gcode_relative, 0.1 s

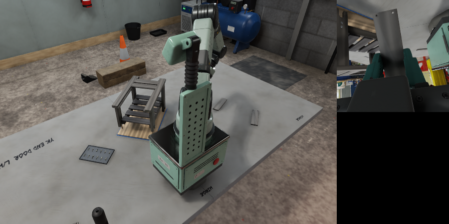R 281 -305 979, -1 71 -70, -100 -1 0, 37. Camera -491 473 1644, 63 -48 -61, -62 -79 -2

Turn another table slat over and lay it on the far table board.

G91 G1 X2.6 Y4.6 Z4.9 A-1.7 B-0.3 C3.6 S27.1
